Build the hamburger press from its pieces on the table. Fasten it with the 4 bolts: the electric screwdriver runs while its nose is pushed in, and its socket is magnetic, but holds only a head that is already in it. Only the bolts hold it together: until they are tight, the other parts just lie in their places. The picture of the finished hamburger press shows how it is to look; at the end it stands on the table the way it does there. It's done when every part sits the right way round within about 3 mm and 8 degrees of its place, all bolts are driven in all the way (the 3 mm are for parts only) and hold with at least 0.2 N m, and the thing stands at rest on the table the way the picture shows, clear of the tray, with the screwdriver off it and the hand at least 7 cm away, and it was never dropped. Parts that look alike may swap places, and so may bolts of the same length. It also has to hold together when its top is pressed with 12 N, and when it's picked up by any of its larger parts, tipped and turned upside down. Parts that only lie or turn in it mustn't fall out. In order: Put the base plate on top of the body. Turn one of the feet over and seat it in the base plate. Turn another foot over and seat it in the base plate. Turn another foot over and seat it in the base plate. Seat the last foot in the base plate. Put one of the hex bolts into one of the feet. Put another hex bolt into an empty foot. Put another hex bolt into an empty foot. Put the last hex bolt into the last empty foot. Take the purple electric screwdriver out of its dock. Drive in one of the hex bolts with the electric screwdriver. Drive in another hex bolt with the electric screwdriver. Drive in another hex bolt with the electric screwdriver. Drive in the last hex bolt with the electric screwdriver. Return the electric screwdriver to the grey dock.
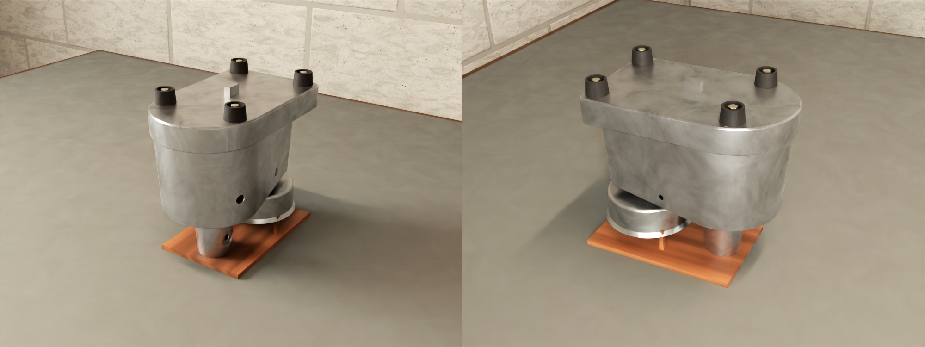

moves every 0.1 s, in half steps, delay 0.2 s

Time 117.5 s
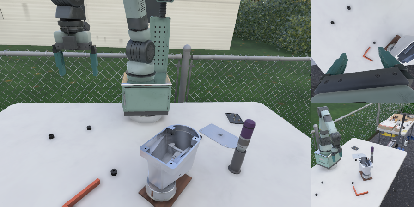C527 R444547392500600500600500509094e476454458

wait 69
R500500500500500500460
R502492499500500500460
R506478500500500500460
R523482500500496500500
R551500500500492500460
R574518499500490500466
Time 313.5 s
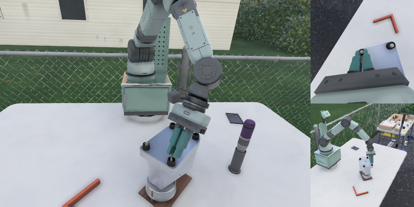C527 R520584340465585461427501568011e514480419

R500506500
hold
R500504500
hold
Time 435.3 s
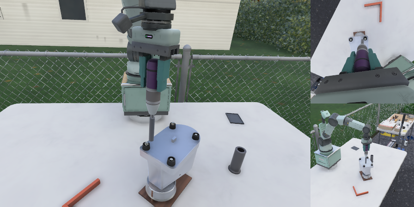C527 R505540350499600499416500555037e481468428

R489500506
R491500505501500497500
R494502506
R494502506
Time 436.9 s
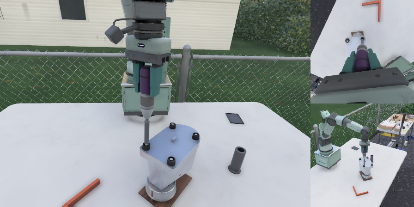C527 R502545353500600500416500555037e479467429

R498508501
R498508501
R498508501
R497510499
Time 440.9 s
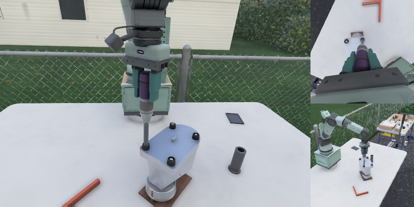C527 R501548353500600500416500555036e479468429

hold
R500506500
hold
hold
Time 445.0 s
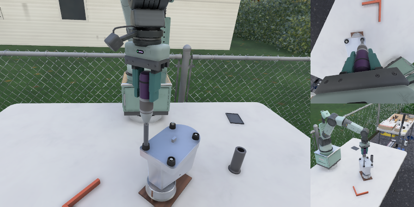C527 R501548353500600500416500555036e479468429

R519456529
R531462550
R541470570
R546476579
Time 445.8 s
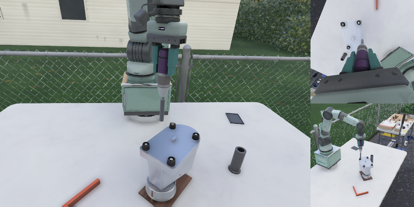C527 R514537375500600499417500555036e484457447

R517510528
R507512514
R504510505
hold
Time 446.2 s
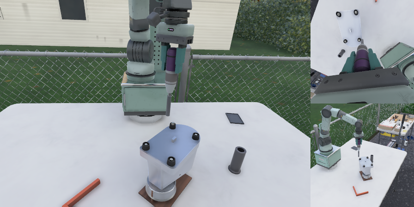C527 R519539384499600500416499555036e487455454

hold
hold
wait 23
R503500497
R507500495
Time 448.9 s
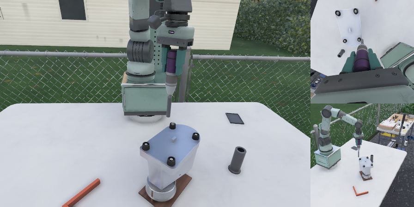C527 R520540384499600500416500555036e487455454

R509500495
R509500495
R507500495
R507502495
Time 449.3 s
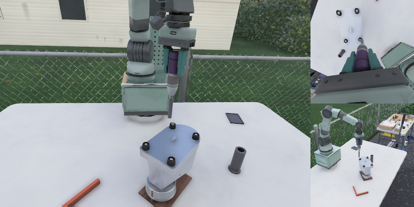C527 R521540383499600500416499555036e487455453

R507502495
R509502495499500498500
R507504495
R506506498
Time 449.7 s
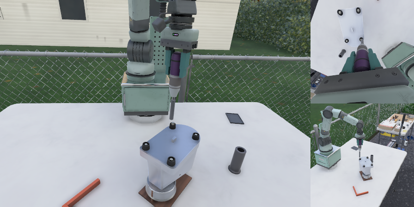C527 R523541382499600500416500555036e487456451

R504508499
R502508499
R500506500
R500504500
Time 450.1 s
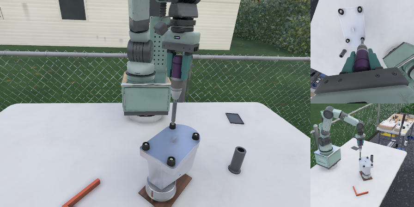C527 R524543381500600499416500555036e487456449

R500504500
R500502500
R500502500
R500506500
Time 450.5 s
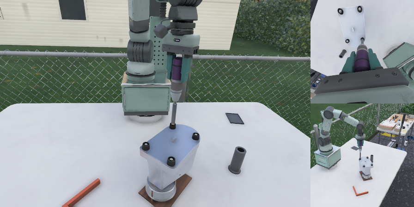C527 R524545381500600499416500555036e487456448

R500504500
R498502501500500500500
R498504501
R501506502
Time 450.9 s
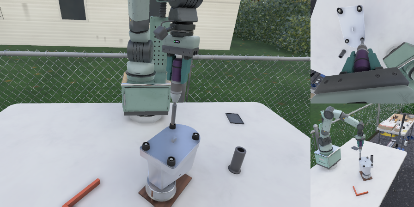C527 R524546381500600500416500555036e487457448

R501506502
R501508502
hold
R500506500
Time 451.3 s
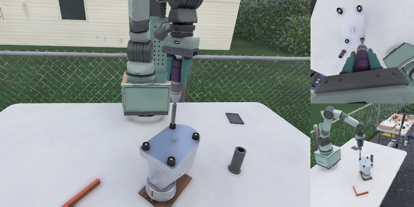C527 R524546382500600500416500555036e487457448

hold
R498506501
R498508501
R500508500
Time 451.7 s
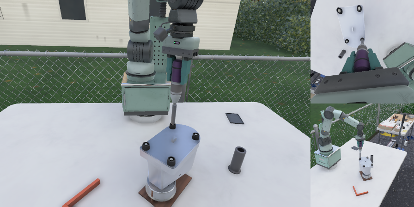C527 R524546381500600500416500555036e487457448

hold
hold
hold
R500508500
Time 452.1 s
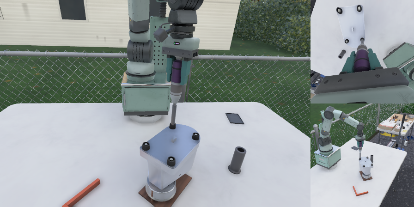C527 R524547381500600500416500555036e487457448

hold
hold
R500508500
hold
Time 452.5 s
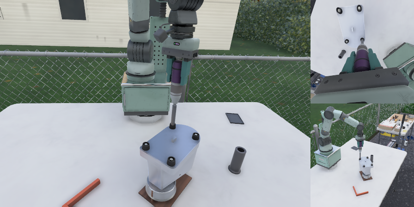C527 R524547381500600500416500555036e487457447

hold
hold
R500508500
hold
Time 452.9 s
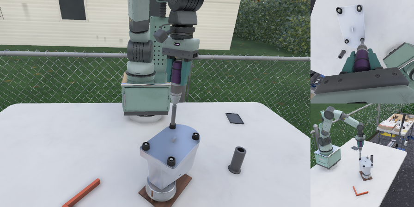C527 R524547381500600500416500555036e487457447

hold
hold
R500508500
hold
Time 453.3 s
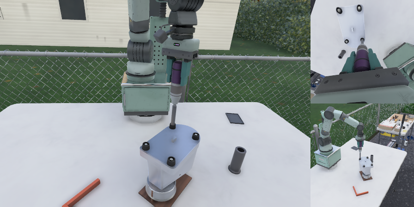C527 R524547381500600500416500555036e487457447

hold
R500508500
hold
hold
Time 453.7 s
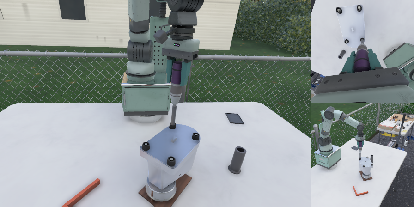C527 R524548381500600500416500555036e487457447

hold
R500508500
hold
hold
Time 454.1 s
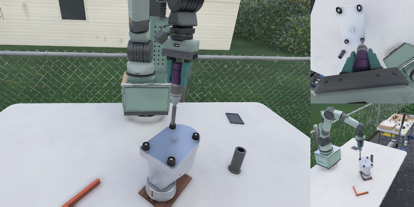C527 R524548381500600500416500555036e487457447

hold
hold
hold
R500508500
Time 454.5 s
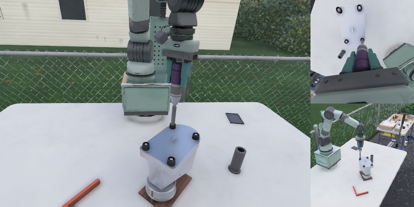C527 R524548381500600500416500554036e487457447

hold
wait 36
R500506500
R498496501
R501486502
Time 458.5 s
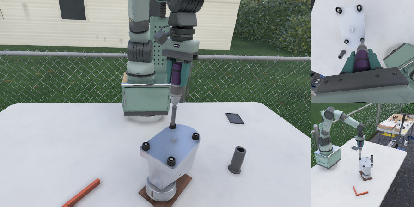C527 R524548381500600500416500555036e487457447

R509478501
R522468503
R551474500
R578490497
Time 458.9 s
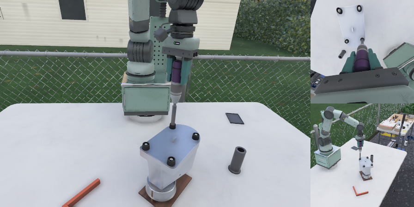C527 R524546382499600500416500555036e488457448

R592504496
R593514498
R597522499
R597526497
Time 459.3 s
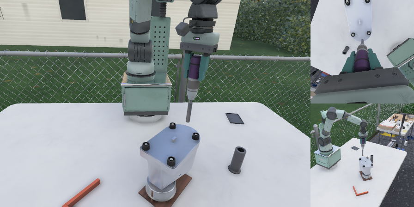C527 R539543381500600500417500555036e492459443

R594530495
R596534495
R593536494
R595540493
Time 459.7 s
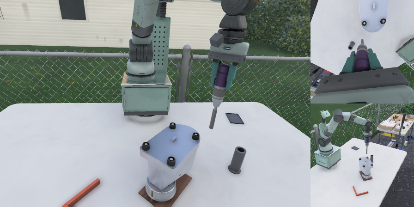C527 R561550381500600500416500555036e503466432

R587546494
R582552498
R559554498
R533556498
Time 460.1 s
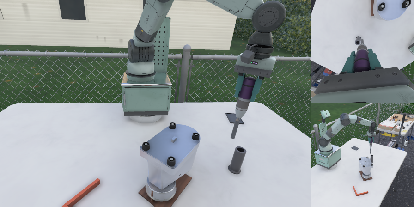C527 R582559379499600500417500555036e517477423

R512566498
R503582501
R496588501
R498578501
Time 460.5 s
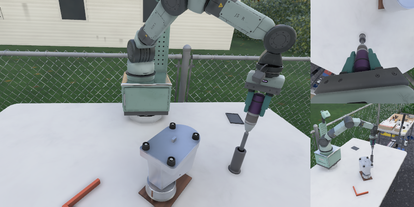C527 R590573379500600500417500555036e525486419

R498564501
R500544500
R501530502
R501520502
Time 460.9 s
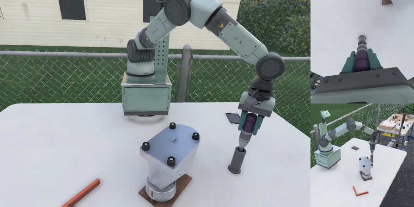C527 R590591379500600500416500555036e528493415

R498510501
R498502501
hold
hold
